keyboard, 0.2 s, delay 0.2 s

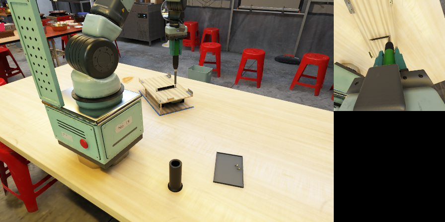R 41 319 1097, -1 100 2, 90 0 43, 30. Camera 579, 0 51 86, 100 1 0

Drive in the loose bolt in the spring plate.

> f4 x30
